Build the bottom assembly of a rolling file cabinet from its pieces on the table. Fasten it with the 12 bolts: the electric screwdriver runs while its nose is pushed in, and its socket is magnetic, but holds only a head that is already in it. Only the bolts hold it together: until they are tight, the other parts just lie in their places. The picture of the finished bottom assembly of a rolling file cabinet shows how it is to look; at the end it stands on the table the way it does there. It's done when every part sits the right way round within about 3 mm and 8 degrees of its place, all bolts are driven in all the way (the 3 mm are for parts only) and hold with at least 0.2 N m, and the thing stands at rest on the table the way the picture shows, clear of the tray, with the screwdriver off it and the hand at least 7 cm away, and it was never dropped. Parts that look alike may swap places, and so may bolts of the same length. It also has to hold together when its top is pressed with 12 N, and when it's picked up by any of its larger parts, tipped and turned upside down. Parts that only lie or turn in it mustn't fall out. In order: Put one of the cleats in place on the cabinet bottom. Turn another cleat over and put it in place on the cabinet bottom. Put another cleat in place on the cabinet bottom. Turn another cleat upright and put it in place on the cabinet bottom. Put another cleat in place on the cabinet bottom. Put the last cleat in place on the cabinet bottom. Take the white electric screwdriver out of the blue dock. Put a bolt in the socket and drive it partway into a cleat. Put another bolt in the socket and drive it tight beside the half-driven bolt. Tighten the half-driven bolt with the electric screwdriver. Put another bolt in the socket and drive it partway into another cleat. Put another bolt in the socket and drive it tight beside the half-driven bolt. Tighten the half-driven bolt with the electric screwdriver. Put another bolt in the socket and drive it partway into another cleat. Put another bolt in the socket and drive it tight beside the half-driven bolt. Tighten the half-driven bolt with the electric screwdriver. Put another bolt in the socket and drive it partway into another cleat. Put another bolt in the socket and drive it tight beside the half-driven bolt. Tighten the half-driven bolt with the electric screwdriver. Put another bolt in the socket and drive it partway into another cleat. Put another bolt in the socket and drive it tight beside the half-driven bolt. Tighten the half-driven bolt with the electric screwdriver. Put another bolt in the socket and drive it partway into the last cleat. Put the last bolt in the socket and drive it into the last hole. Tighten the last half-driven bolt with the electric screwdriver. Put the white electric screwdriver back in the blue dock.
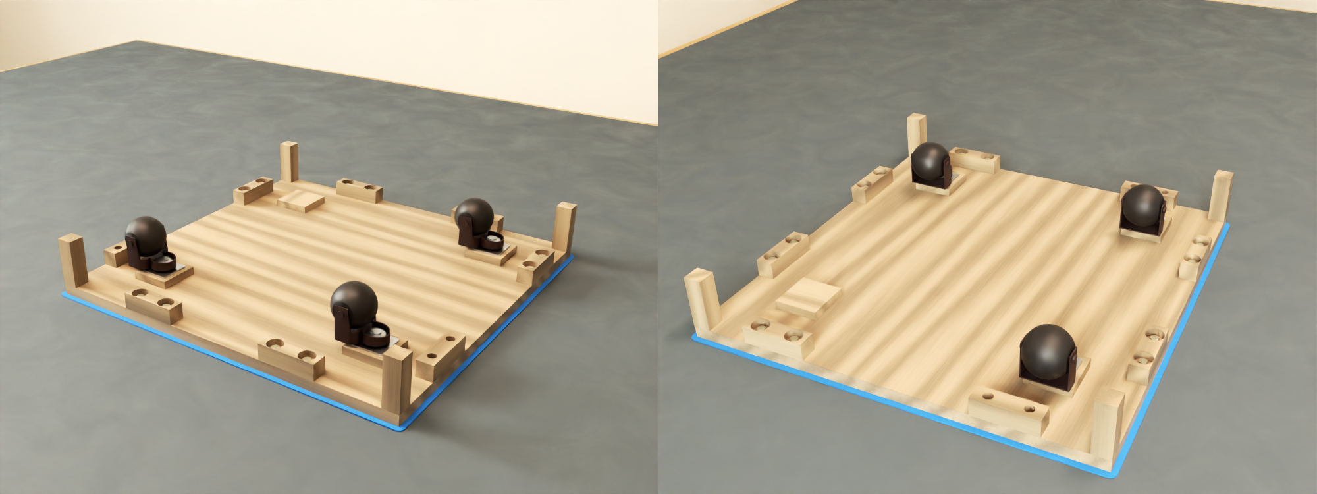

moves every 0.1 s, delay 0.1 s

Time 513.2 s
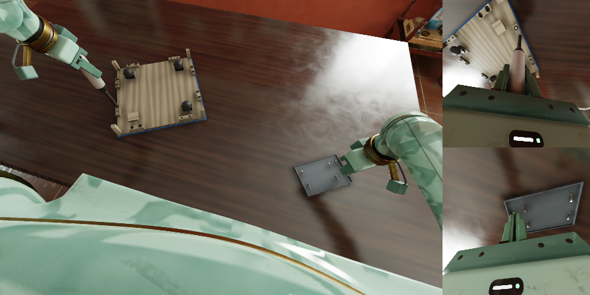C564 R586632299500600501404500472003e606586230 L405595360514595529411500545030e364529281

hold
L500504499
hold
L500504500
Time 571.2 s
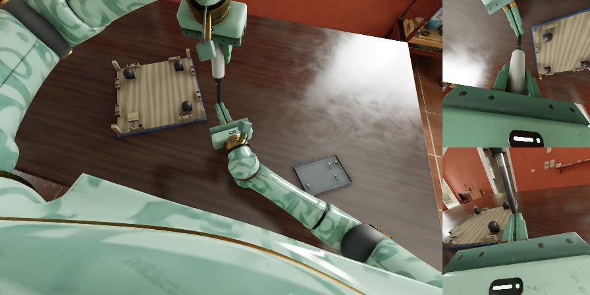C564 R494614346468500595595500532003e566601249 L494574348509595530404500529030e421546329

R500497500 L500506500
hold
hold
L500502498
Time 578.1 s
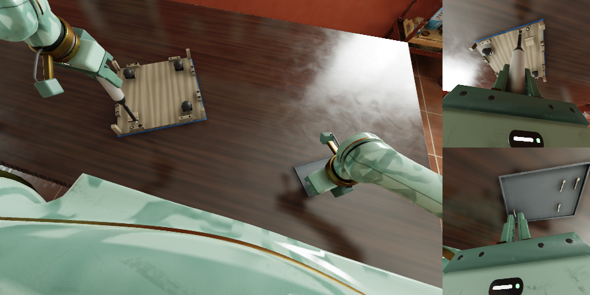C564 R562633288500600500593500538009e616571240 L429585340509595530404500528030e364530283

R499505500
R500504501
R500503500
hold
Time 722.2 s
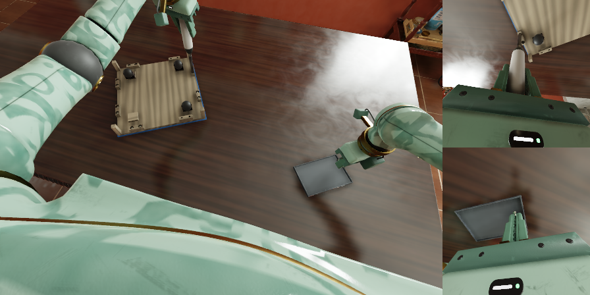C564 R585632305500600500596500529003e620563243 L469594402514595528411500545030e426561325

hold
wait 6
L500502499
L500503499
L500504500
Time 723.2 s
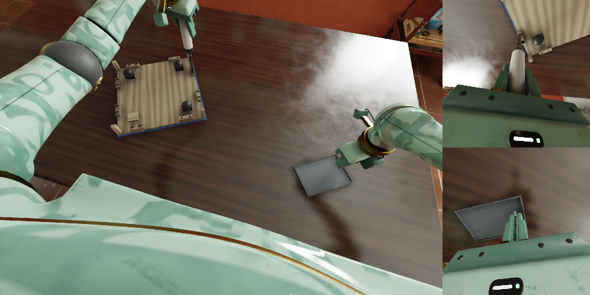C564 R585632305500600500596500529003e620563243 L469594402514595529411500545030e426561325

L500504500
hold
hold
hold
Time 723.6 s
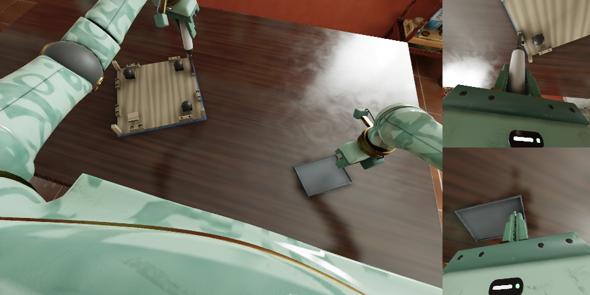C564 R585632305500600500596500529003e620563243 L469595402514595528411500545030e426561325

hold
hold
L500504499
hold
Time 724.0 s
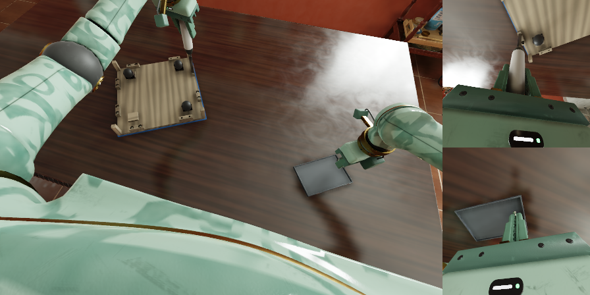C564 R585632305500600500596500529003e620563243 L469595402514595528411500545030e426561325

L500503500
L500501500
L500499500
hold
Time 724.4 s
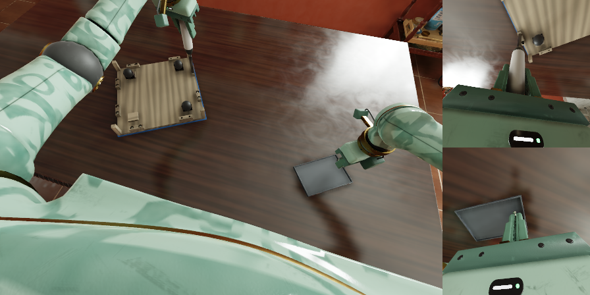C564 R585632305500600500596500529003e620563243 L469595402514595528411500545030e426561325

hold
hold
hold
hold
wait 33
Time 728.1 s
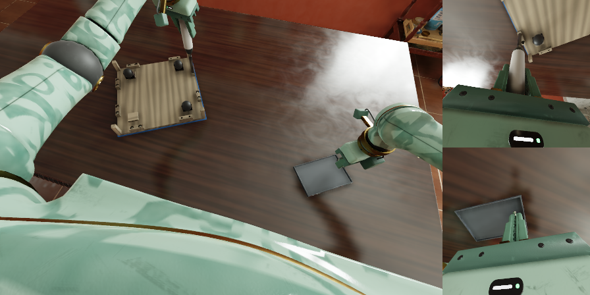C564 R585632305500600500596500529003e620563243 L469594402514595528411500545030e427561325

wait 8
R500499500501500500500 L500500500
R497494503503501500500 L500493499
R493489507506502499500 L501484499
R485485514514504498500 L506475495
R477485521522507496500 L513473490
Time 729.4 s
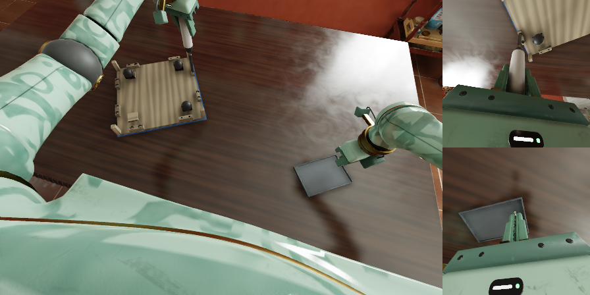C564 R584629306501600504596498527003e620562242 L469592401514595528411500545030e427560325

R471488526528508496500 L526478481500499500500
R468491529531509497500 L537484473500498500500
R468491530533509498500 L543487469
R468490530534508499500 L543486468500499500500
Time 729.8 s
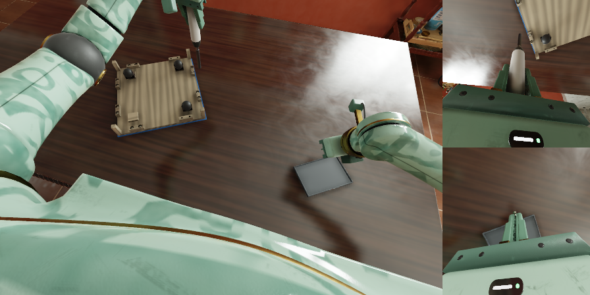C564 R573624317508591540598485513003e618568242 L479583394514595528410500543030e429558326

R468490530534508500500 L541487468e520501501
R467489530534507500500 L540488469500498500500
R467489531534506501500 L541488469
R468488531535505502500 L544486468500499499500
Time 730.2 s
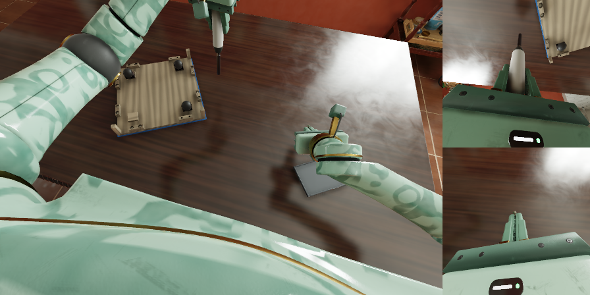C564 R559620330516563576598484493003e607581243 L496578381513595529409500542030e437558327

R468489530534504502500 L544486467500499499500
R468489529532503502500 L543487466500499500500
R473492523527501502500 L542488467500499500500e531489498
R480493517521500502500 L542488468500499500500
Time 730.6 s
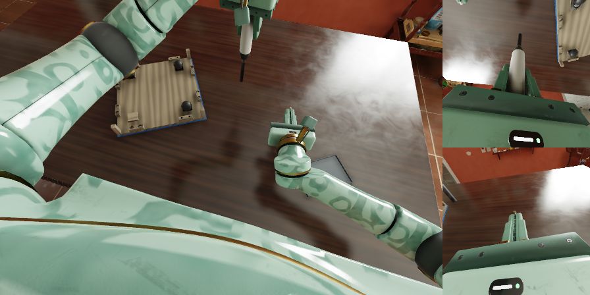C564 R546615343520521596598493481003e591592247 L514573368513595529408500540030e448554328

R487496510513499501500 L542488469500498500500
R492498505507500500500 L540487471
R497499502503500500500 L532488476500499499500
R499500500 L522491482e520493494
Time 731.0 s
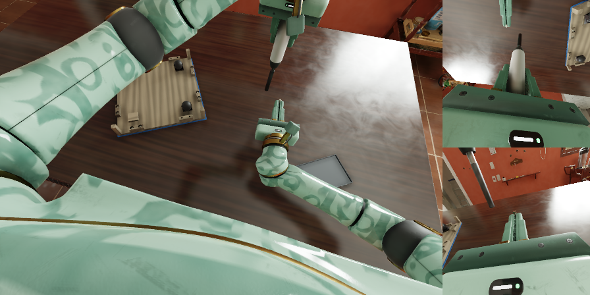C564 R540613348520500598598499480003e583595250 L532569355511595530407499538030e462547326

L513494489
L508496494
L504497497
L501498499
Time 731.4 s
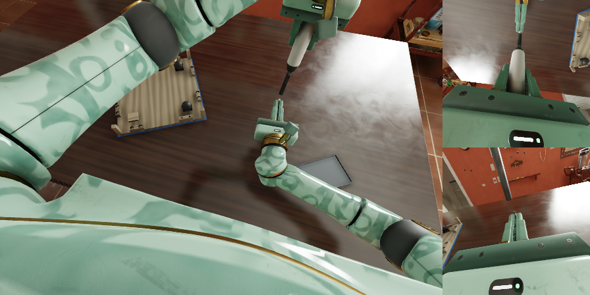C564 R540613348520500598598500480003e583595251 L539566350512595530407500537030e468545324

hold
hold
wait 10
L500500499
L500506499
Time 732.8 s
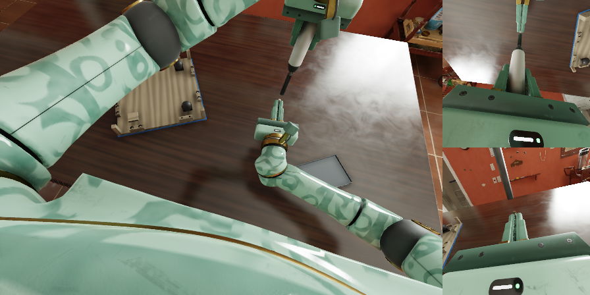C564 R540613348520500598598500480003e583595251 L540566350512595530407500537030e468545324

L499511499
L499512500
L499510500
L500506499
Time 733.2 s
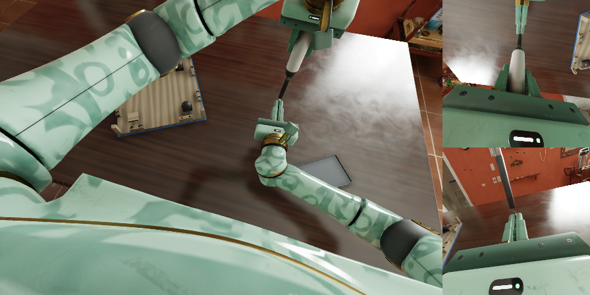C564 R540613348520500598598500480003e583595251 L539571350512595529407500537030e468548324

L500504499
L500503499
R499498500501500500509 L499504499
L499504499
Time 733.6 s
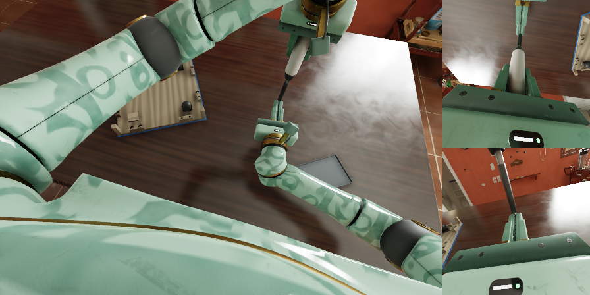C564 R540614348520500598598500480003e583595251 L540573350512595529407500537030e468550323

R500499499 L500504499
L501504499
L501504500
L499503500
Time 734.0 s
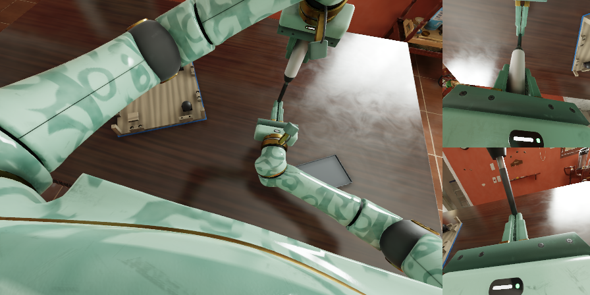C564 R540614348520500598598500480002e583595251 L540575350512595529407500537030e467551323

R499497500
L499502499
L501502499
L501500499
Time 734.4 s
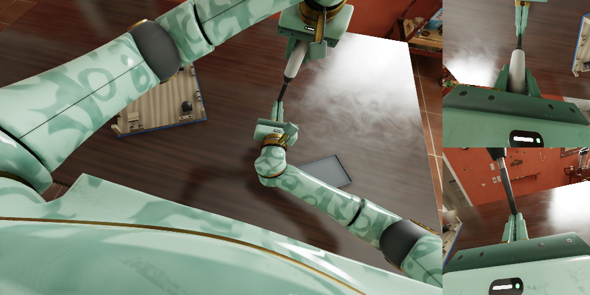C564 R540614348520500598598500480003e582595251 L540575350512595530407500537030e467551323

L500497500
L499498500
hold
hold
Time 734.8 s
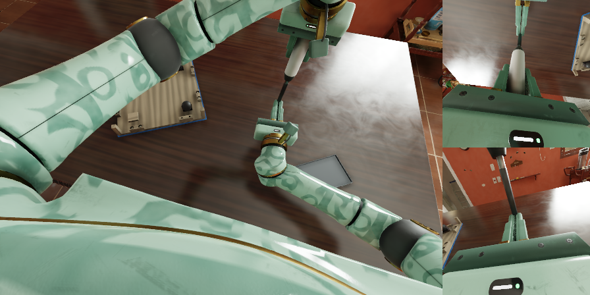C564 R539614348520500598598500480003e582595251 L540574350512595530407500537030e468550323

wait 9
R500499499500500500517
hold
hold
hold
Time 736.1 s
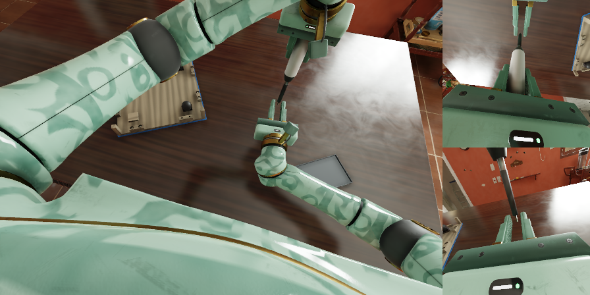C564 R539613348520500598598500480020e582595251 L540575350512595529407500537030e467551323

R499500498 L499496500
R499501493 L499487501
R498501487 L495480504
R498501481497500500500 L483486512e489496506
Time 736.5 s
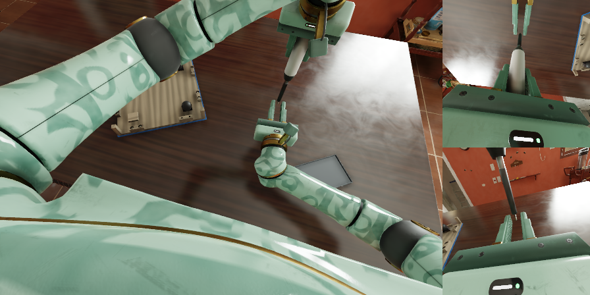C564 R539614347520500598598500480020e583596250 L539573350512595529407500537030e467549323

R501502477492500501500 L470497521500501500500
R507502476484500503500e518498485 L462506528
R513501476478501505500 L460508531500501500500
R516500476474501506500 L460509531500501500500
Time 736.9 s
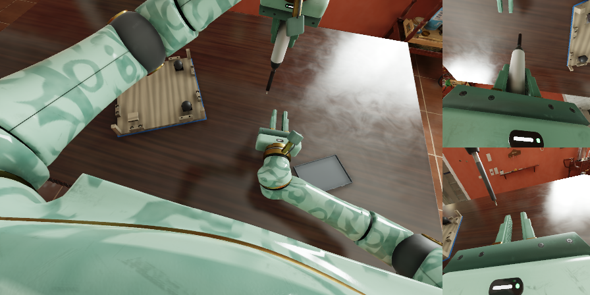C564 R540614338520512597598499480020e587596244 L529570359513595529408501538030e459550326

R517499476473500506500 L459509531500502501500
R516499476473500506500e517491494 L459509532e474512500
R516500476472500506500 L459510532500501500500
R515500477472500506500 L459509531500501500500
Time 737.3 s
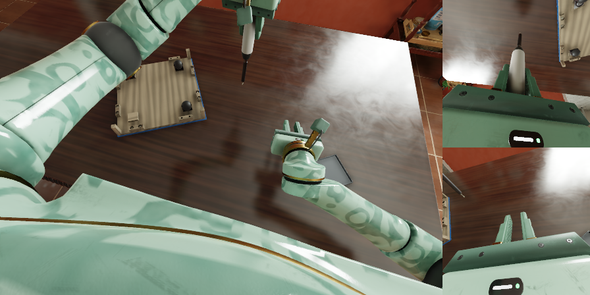C564 R547614328518549585598500480020e595593239 L511575372513595529409500540030e447555328

R515500476472500506500 L458507531
R515500476472500505500 L458506531501501501500
R516499476472500505500 L458506533
R517498477472500506500 L457508534500501500500
